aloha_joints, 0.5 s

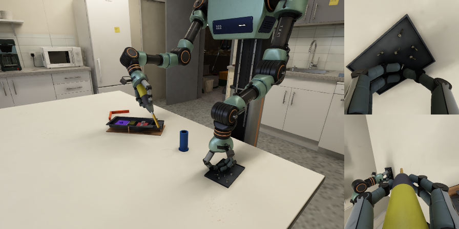R joints 31 -2 66 38 -94 95, 583 -67 986, 1 64 -76, 0 -76 -64, 28, tips 0 -23 146, 12 22 146, -12 22 146. L joints 14 2 61 2 -75 149, 474 253 766, -1 -1 -100, 87 -50 0, 5, tips 0 12 130, 12 -11 130, -12 -10 131. Torso joints 868. Base. Camera 996 618 1221, -59 -73 -35, -78 63 0
[0.237, 0.030, 1.071, 0.028, -1.308, 2.600, 0.04, 0.000, 0.012, 0.130, 0.012, -0.011, 0.130, -0.012, -0.010, 0.131, 0.539, -0.042, 1.155, 0.665, -1.642, 1.666, 0.22, 0.000, -0.023, 0.146, 0.012, 0.022, 0.146, -0.012, 0.022, 0.146, 0.868, 0.000, 0.000, 0.000]

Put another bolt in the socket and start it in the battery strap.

[0.242, 0.030, 1.045, 0.026, -1.286, 2.598, 0.00, 0.000, 0.007, 0.129, 0.012, -0.006, 0.131, -0.012, -0.005, 0.130, 0.539, -0.042, 1.158, 0.664, -1.644, 1.668, 0.11, 0.000, 0.000, 0.137, 0.012, 0.003, 0.138, -0.012, 0.003, 0.138, 0.868, 0.000, 0.000, 0.000]
